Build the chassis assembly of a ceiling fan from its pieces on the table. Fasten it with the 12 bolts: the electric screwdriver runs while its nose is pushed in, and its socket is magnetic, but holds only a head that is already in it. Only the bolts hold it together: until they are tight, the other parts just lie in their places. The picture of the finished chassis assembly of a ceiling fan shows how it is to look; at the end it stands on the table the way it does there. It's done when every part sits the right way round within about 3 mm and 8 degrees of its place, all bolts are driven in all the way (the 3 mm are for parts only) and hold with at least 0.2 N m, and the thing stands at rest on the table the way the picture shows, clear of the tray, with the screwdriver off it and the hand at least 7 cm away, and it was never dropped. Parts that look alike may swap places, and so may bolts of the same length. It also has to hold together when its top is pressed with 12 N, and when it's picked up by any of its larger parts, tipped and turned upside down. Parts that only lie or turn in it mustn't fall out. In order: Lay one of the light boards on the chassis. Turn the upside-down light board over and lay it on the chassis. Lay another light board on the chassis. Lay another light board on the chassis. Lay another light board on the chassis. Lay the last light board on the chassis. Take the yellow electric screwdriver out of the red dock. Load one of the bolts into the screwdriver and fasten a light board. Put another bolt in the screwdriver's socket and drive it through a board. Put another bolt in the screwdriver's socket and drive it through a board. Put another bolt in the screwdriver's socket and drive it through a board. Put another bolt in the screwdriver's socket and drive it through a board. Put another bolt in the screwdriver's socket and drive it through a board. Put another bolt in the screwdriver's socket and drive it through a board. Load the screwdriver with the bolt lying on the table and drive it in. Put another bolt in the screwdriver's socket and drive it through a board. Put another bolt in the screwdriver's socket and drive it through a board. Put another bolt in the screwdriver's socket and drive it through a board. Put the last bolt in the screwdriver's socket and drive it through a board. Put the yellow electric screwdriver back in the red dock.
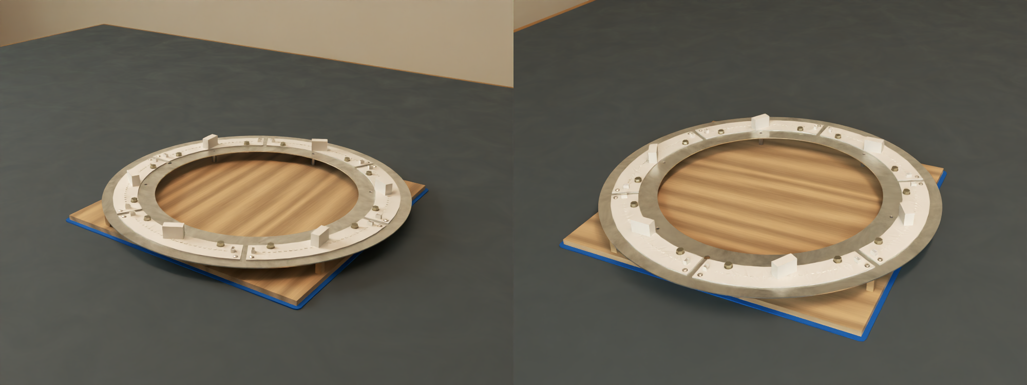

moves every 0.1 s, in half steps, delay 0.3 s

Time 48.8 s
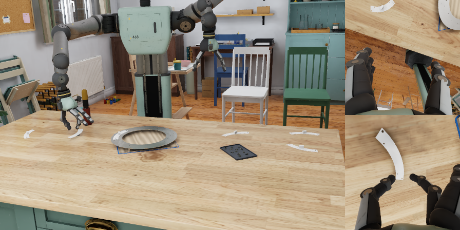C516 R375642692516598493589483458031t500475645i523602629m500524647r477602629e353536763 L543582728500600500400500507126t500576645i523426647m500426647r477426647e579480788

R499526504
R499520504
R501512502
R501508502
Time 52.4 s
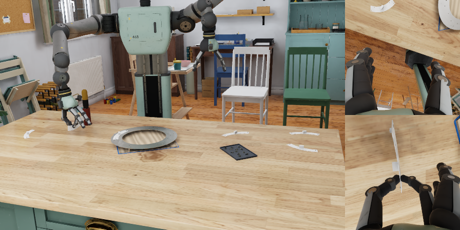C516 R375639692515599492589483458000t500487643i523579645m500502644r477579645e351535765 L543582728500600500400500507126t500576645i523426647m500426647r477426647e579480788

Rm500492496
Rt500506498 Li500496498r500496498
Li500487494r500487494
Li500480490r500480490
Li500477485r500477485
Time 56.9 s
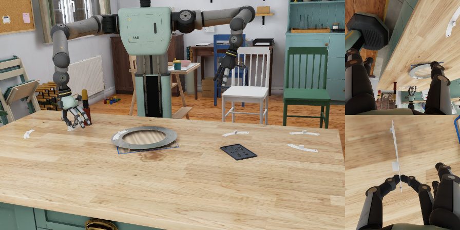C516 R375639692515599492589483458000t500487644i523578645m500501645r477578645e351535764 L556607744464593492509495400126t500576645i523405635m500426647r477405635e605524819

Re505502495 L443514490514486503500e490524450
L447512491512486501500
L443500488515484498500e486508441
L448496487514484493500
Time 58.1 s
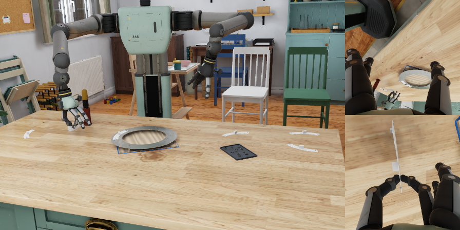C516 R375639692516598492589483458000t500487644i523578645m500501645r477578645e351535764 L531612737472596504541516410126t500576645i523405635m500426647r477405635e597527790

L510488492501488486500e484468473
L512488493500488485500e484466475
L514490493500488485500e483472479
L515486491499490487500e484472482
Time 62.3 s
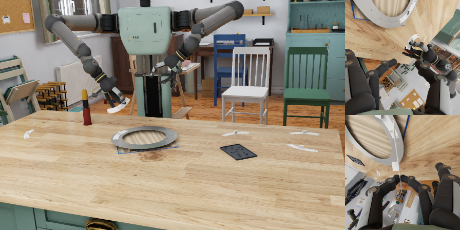C516 R437617718564577494445551567000t500487644i523578645m500501645r477578645e344522770 L476592715427568506435433465036t500534645i523399631m500480647r477399631e578515766

R544484523457458491500e505512495 L466530506t500493498i500500499m500512496r500500499
R531488516470470495500 L470526505t500486495i500503502m500523490r500503502
R516492510484484496500e500512498 L476518504t500482493i500506505m500528486r500506505
L484512504t500486495i500506505m500517492r500506505
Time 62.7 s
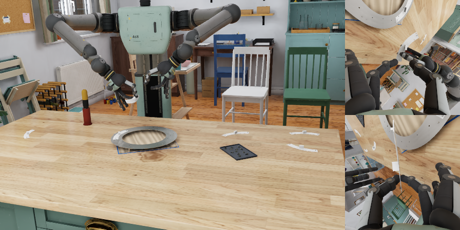C516 R449613724572569494432572515000t500487644i523578645m500501645r477578645e346522769 L468599716427568506435432466022t500524645i523399631m500485646r477399631e573519761

L493504502t500504503i500492493m500481508r500492493
Li500491492r500491492
hold
Li500496496m500492502r500496496
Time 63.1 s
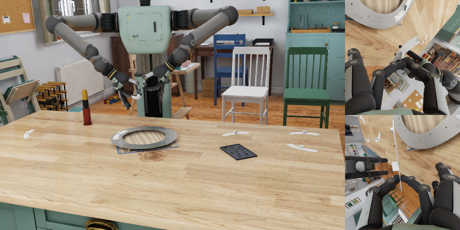C516 R451613725573568495432574506000t500487644i523578645m500501645r477578645e345524769 L464603716427568506435432466003t500516643i523404635m500495643r477404635e571520759

Li500496496r500496496
R500500502498500500500
Li500496496r500496496
hold
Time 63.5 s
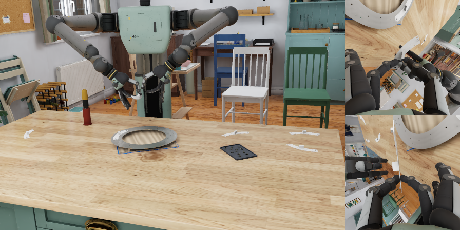C516 R451613725573568495432574506000t500487644i523578645m500501645r477578645e345524769 L465603716427568506435432466018t500519645i523402633m500483647r477402633e571520759

hold
hold
Li500496496r500496496
hold
Rt500506498 Lr500494494
hold
Li500496496
Lr500496496
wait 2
Li500496496
hold
Lr500496496
hold
Li500496497
L495502503499502498500
L489504503497504495500r500496496
R500498502 L479510503498506491500i500496496
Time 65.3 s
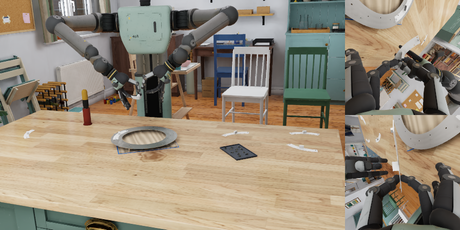C516 R451613725573568494433574505000t500487644i523578645m500501645r477578645e345524769 L465603716427568506435432466019t500519645i523403634m500482647r477402633e571520759

L470514503497506487500
L470516503497506489500i500496497
L474514504498506491500i500498498r500496496
L483514504i500496496r500494494
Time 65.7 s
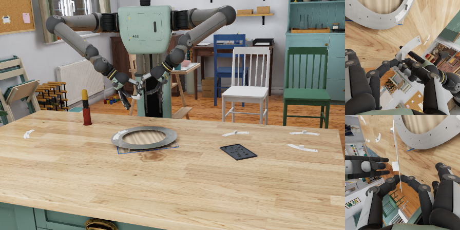C516 R452613725573568494433574505000t500487644i523578645m500501645r477578645e345524769 L461605716431572507429436469019t500519645i523401632m500482647r477402633e565519755

L486512505i500498498
L493510504
L495504503r500496496
hold
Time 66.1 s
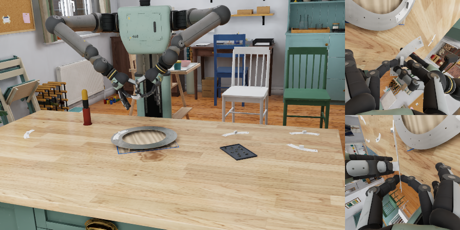C516 R451613725574568494433574505000t500487644i523578645m500501645r477578645e345524769 L456609716434575508426439472019t500519645i523398629m500482647r477401633e560520752

L498498501
Lt500499500m500501500
Lt500496500m500505500
Lr500496496
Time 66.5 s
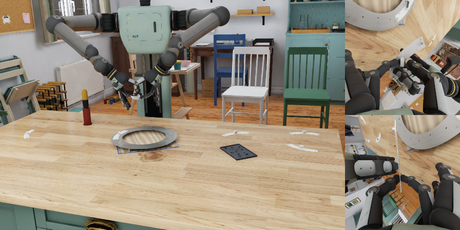C516 R451613725573568494433574505000t500487644i523578645m500501645r477578645e345524769 L455609716434575508426439472019t500519645i523397629m500482647r477401633e559520751

Lt500495500m500505500
Lt500495500m500505500
Lm500505500
Lt500495500m500505500
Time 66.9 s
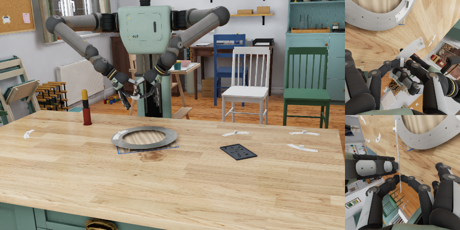C516 R451613725573568494433574505000t500487644i523578645m500501645r477578645e345524769 L455609716434575508426439472011t500516645i523397629m500487647r477402633e559520751

Lt500498500m500501499
Lt500497499i500501501m500506498r500496497
Lt500495497i500506505m500511495r500499499
Lt500492496m500514493r500503502
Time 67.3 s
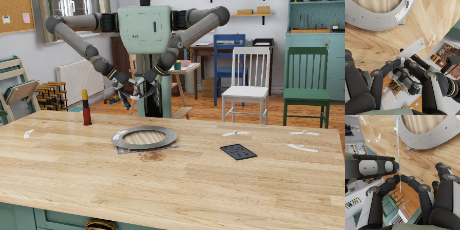C516 R451613725573568494433574505000t500487644i523578645m500501645r477578645e345524769 L455609716434575508426439472005t500512645i523397629m500489647r477402633e559520751

Li500506505m500513494r500507505
Li500506505m500514494r500506505
Li500506505r500507505
Li500507505r500507504
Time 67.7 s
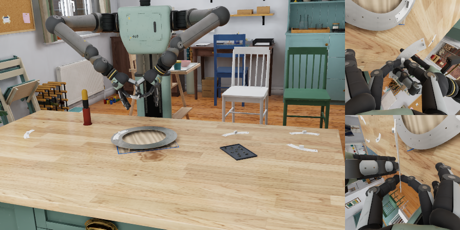C516 R451613725574568494433574505000t500487644i523578645m500501645r477578645e345524769 L455609716434575508426439472003t500511644i523403634m500491646r477405635e559520751

Li500507504r500506504
Li500506504r500507504
Li500507504r500507504
Li500507504r500505503
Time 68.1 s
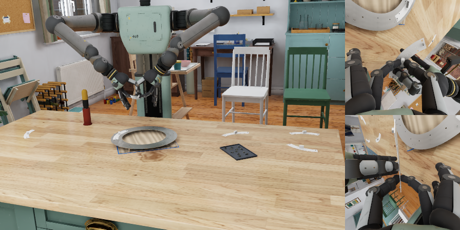C516 R451613725573568494433574505000t500487644i523578645m500501645r477578645e345524769 L455609716434575508426439472003t500511644i523411640m500491646r477412640e559520751

Li500504502r500504502
Li500503502r500503501
Li500503501r500502501
Lr500502501
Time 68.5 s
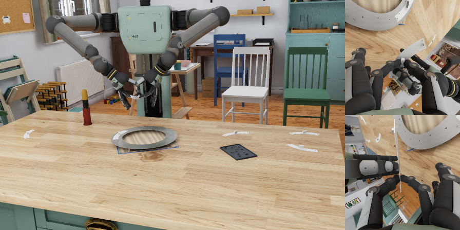C516 R451613725574568494433574505000t500487644i523578645m500501645r477578645e345524769 L455609716434575508426439472003t500511644i523418644m500491646r477420644e559520751

Rt500503499m500495498 Li500501500r500502501
Rt500499500m500500501 Li500502501
Rm500501500 Lr500501500
Rt500499500 Lr500501500
Rt500499500m500501499
Rt500498500m500502500
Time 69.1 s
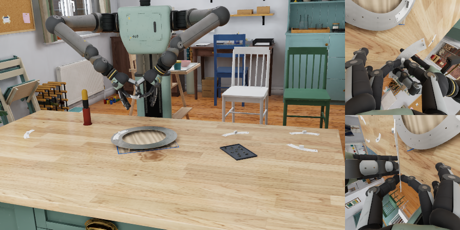C516 R451613725574568494433574505000t500486644i523578645m500502646r477578645e345524769 L455609716434575508426439472003t500511644i523421645m500491646r477422645e559520751

Rt500494500i500503499m500507500r500503499
Rt500491500i500512493m500514501r500512493
Ri500514492m500514501r500514492
Rt500496500i500514492r500514492
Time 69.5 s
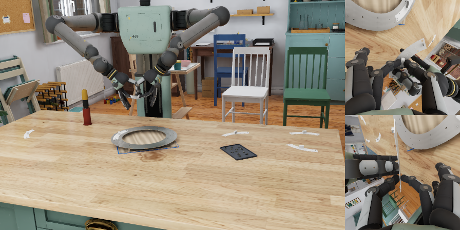C516 R451613725574568494433574505003t500484644i523578645m500504645r477578645e345524769 L455609716434575508426439472003t500511644i523422645m500491646r477422645e559520751

Ri500511493r500511493 Lt500492497
Rt500501501i500510493r500510493
R497494503t500502500i500507494r500507494
R491488504r500505496
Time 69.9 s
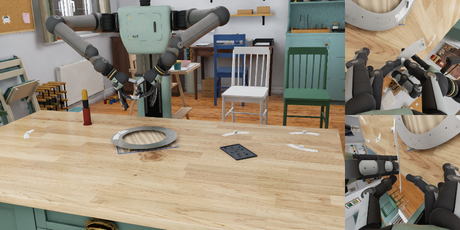C516 R451613725574568494433574505022t500477644i523593636m500517646r477593636e345524769 L455609716434575508426439472003t500511644i523422645m500491646r477422645e559520751

R479478503t500502500i500502498r500502498
R464466503r500503497
R457460506i500503498
R455458505i500504496
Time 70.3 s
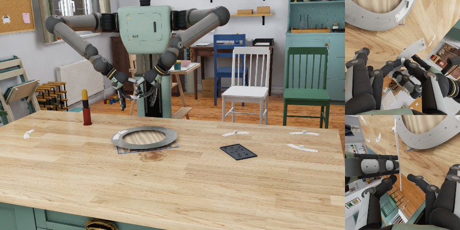C516 R449610725573568494433574505022t500479645i523599633m500518646r477601631e343523771 L455609716434575508426439472003t500511644i523422645m500491646r477422645e559520751

R464466505i500503497r500503497
R477476502i500502498
R489486503 Lm500513495
R496494501
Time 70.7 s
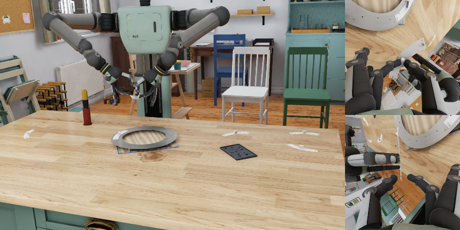C516 R441603725574567494433574505021t500480645i523601630m500518646r477600631e337518778 L455609716434575508426439472003t500511644i523422645m500491646r477422645e559520751

hold
Lm500513494
hold
hold
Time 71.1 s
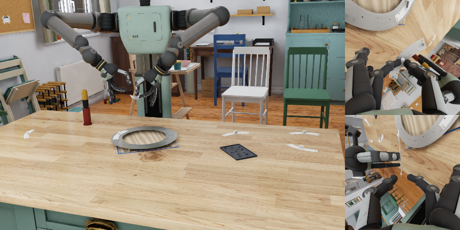C516 R438601725574568494433574505021t500480645i523603629m500518646r477600631e336517779 L455609716434575508426439472003t500511644i523422645m500491647r477422645e559520751

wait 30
R496498501504502501500 L501502502502496499500
R486500497511510505500 L502506500508490494500
R470502488523522508500 L499512498516478487500
R450506477536536511500 L498522493528462478500e463498482
